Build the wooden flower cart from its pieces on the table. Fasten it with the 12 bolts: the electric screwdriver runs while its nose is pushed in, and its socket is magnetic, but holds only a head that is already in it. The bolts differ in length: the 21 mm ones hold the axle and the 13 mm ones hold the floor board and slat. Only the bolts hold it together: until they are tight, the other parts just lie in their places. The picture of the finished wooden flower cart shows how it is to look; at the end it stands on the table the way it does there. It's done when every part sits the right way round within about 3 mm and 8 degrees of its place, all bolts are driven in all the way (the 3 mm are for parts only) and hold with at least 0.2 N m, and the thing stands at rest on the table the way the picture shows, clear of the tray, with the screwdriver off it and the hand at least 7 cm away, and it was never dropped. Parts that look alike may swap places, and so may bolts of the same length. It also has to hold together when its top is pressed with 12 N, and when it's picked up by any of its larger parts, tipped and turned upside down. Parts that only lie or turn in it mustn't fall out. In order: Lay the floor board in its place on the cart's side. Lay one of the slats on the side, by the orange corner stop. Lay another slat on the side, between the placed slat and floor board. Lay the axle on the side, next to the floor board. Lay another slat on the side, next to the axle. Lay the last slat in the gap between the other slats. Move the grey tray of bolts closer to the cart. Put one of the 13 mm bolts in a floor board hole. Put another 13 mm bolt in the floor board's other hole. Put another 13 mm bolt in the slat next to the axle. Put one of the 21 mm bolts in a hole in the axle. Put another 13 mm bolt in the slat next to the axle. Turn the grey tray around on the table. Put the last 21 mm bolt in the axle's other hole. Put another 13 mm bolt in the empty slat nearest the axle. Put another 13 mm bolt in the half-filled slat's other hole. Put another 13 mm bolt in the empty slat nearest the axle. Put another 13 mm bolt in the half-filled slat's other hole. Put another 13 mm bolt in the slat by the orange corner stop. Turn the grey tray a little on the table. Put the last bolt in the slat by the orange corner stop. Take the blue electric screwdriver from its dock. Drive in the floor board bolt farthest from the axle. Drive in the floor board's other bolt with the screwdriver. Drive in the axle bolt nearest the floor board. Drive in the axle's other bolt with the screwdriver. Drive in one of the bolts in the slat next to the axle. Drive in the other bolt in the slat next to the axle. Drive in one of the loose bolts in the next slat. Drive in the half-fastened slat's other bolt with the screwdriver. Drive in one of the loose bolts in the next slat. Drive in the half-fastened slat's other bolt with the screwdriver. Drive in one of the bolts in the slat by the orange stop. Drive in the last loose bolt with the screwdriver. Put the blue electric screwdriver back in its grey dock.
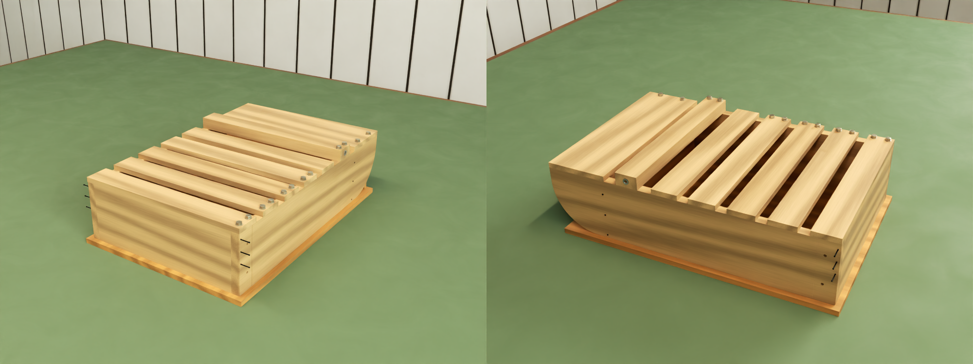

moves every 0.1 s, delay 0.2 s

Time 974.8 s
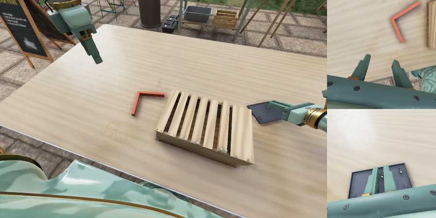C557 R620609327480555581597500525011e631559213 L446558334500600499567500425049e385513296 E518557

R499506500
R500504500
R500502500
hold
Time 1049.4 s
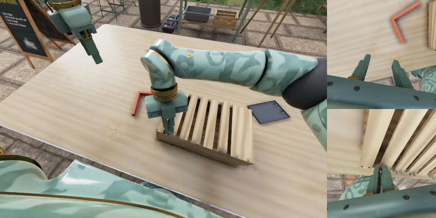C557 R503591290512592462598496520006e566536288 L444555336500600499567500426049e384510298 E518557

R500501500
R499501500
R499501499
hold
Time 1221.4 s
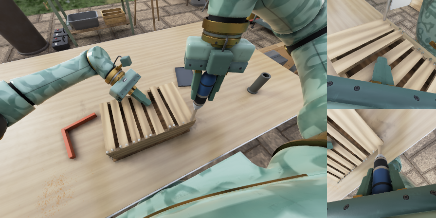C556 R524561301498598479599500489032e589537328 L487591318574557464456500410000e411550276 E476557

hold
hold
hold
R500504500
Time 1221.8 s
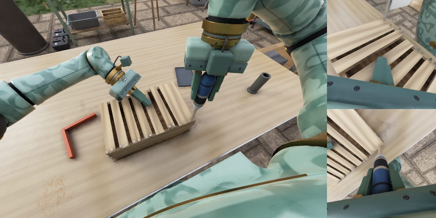C556 R524561301498598479599500489032e589537328 L487591318574557464456500410000e411550276 E476557

hold
hold
hold
hold
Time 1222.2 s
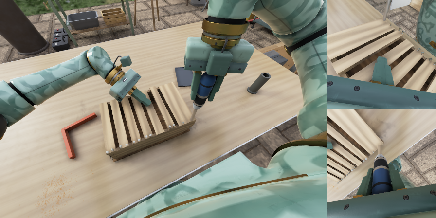C556 R524561301498598479599500489032e589537328 L487591318574557464456500410000e411550276 E476557

hold
hold
R500504500
hold
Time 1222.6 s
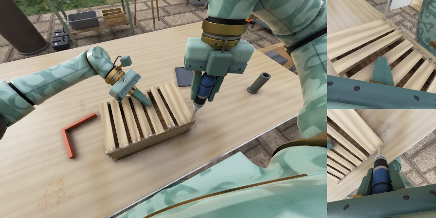C556 R524561301498598479599500489032e589537328 L487591318574557464456500410000e411550276 E476557

hold
hold
hold
hold
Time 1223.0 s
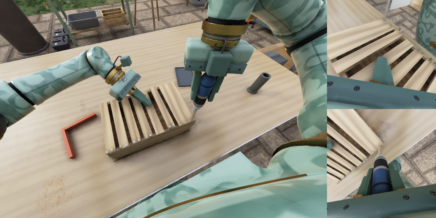C556 R524561301498598479599500489032e590537328 L487591318574557464456500410000e411550276 E476557

R500504500
hold
hold
hold
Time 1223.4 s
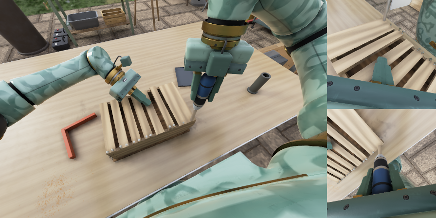C556 R524561301498598479599500489032e590537328 L487591318574557464456500410000e411550276 E476557

R500504500500500500500
hold
hold
hold
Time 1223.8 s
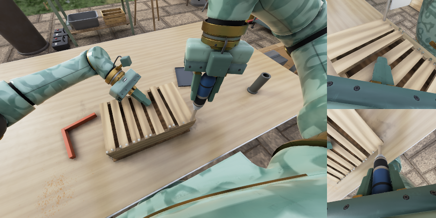C556 R524561301498598479600500490032e590537328 L487591318574557464456500410000e411550276 E476557

hold
hold
hold
hold
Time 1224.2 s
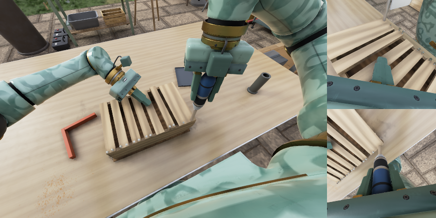C556 R524561301498598480600500490032e590537328 L487591318574557464456500410000e411550276 E476557

Re507492496
hold
hold
hold
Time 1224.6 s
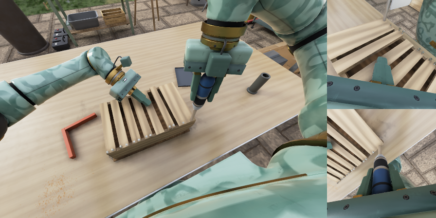C557 R523562298498598479600500491032e589534325 L486591315574557465457500410000e410549272 E476557

hold
R499502500
R499500500
R499497500
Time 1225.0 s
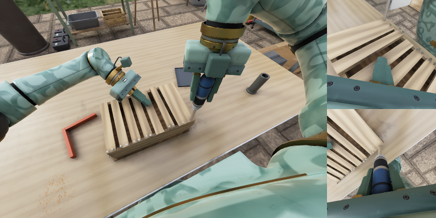C557 R525561299499598480600500491032e591534326 L488591315574557465457500410000e412549272 E476557

R499494499
R499491499
R497487498
R493490495
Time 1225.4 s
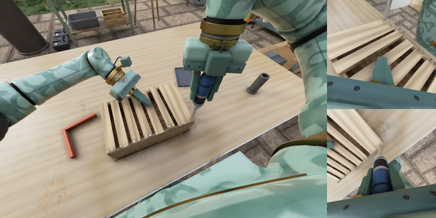C557 R524559298499598480600499491032e590532326 L487590315574557465457500410000e412549272 E476557

R489494493
R486497492
R486498492
R490499493
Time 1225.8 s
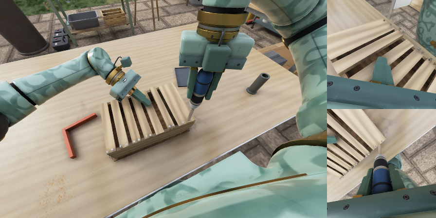C557 R520556296499598480600500491032e583531328 L487590315574557465457500410000e412549272 E476557

R494500496
R497500498
hold
hold
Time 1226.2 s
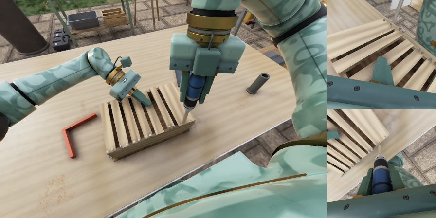C557 R517556294498598479600500491032e579531330 L487590315574557465457500410000e412549272 E476557

hold
hold
hold
hold
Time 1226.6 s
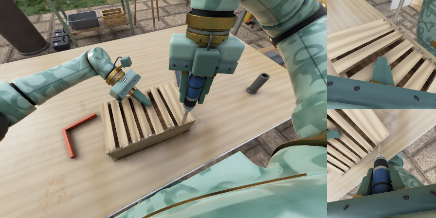C557 R517556294498598479600500491032e579531330 L487590315574557465457500410000e412549272 E476557

hold
hold
hold
hold
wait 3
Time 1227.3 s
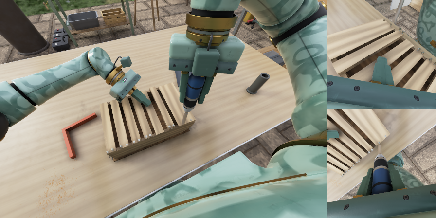C557 R517556294498598479600500491032e579531330 L487590315574557465457500410000e412549272 E476557

hold
hold
hold
hold
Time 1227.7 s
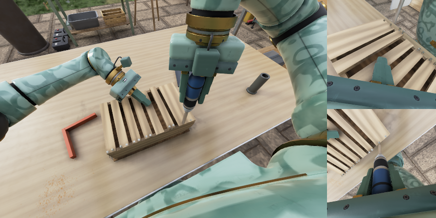C557 R517556294498598479600500491032e579531330 L487590315574557465457500410000e412549272 E476557

hold
hold
hold
hold
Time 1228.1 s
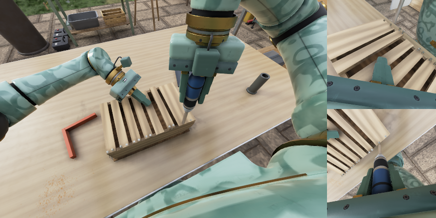C557 R517556294498598479600500491032e579531330 L487590315574557465457500410000e412549272 E476557

hold
hold
hold
hold
hold
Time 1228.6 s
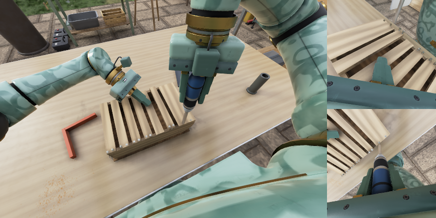C557 R517556294498598479600500491032e579531330 L487590315574557465457500410000e412549272 E476557

hold
hold
hold
hold
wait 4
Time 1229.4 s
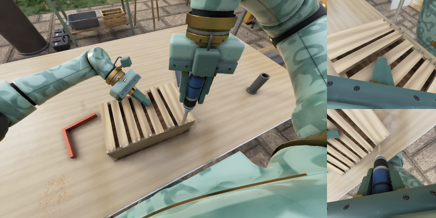C557 R517556294498598479600500491032e579531330 L487590315574557465457500410000e412549272 E476557

hold
hold
hold
hold
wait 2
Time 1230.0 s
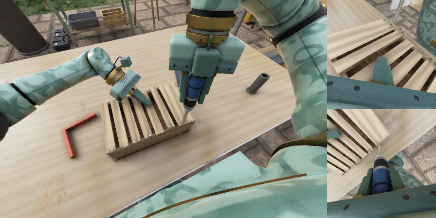C557 R517556294498598479600500491032e579531330 L487590315574557465457500410000e412549272 E476557

hold
hold
hold
hold
hold
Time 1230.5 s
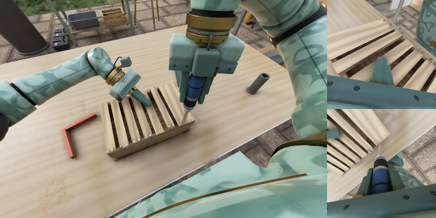C557 R517556294498598479600500491032e579531330 L487590315574557465457500410000e412549272 E476557

hold
hold
hold
hold
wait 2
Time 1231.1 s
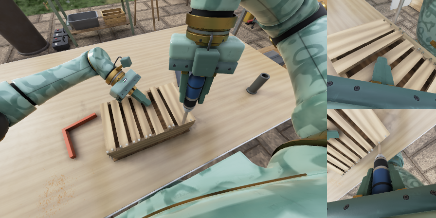C557 R517556294498598479600500491032e579531330 L487590315574557465457500410000e412549272 E476557

hold
hold
hold
hold
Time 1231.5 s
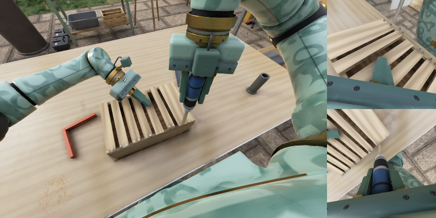C557 R517556294498598479600500491032e579531330 L487590315574557465457500410000e412549272 E476557

hold
hold
hold
hold
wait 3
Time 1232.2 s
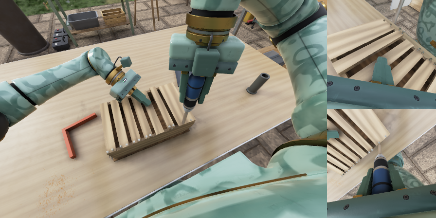C557 R517556294498598479600500491032e579531330 L487590315574557465457500410000e412549272 E476557

hold
hold
hold
hold
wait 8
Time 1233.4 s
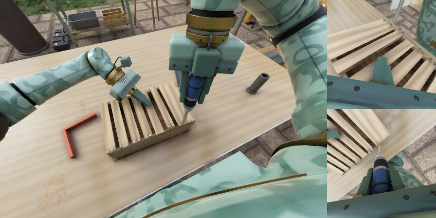C557 R517556294498598479600500491032e579531330 L487590315574557465457500410000e412549272 E476557

hold
hold
hold
hold
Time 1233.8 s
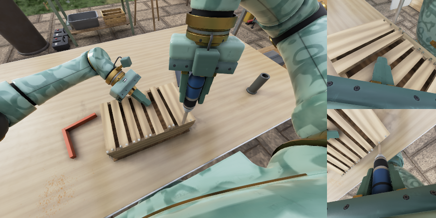C557 R517556294498598479600500491032e579531330 L487590315574557465457500410000e412549272 E476557

hold
hold
hold
hold
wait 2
